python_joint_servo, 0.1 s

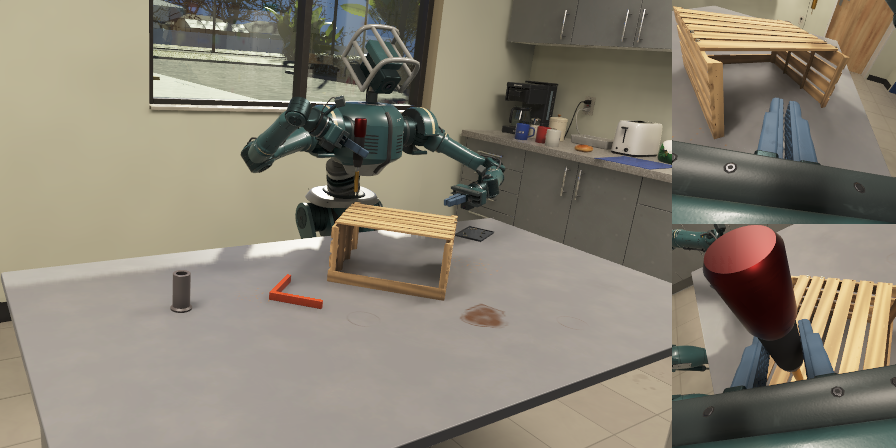R joints 55 67 -19 84 -55 91 -50, 474 -350 327, 28 83 -48, 95 -32 0, 29. L joints 56 46 -69 102 -40 32 -76, 472 12 158, 13 -98 -15, -99 -13 -1, 4. Torso joints 303. Base. Camera 1801 -1319 589, -79 54 -28, 54 84 8
right.servo_j([0.960, 1.168, -0.332, 1.458, -0.963, 1.594, -0.873])
right.gripper.move(0.029)
left.servo_j([0.979, 0.806, -1.205, 1.781, -0.700, 0.554, -1.319])
left.gripper.move(0.004)
torso.move(0.303)
base.move(0.000, 0.000, 0.000)

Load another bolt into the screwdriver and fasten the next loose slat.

right.servo_j([0.970, 1.159, -0.342, 1.375, -0.966, 1.663, -0.943])
right.gripper.move(0.000)
left.servo_j([0.979, 0.807, -1.205, 1.782, -0.700, 0.553, -1.319])
left.gripper.move(0.007)
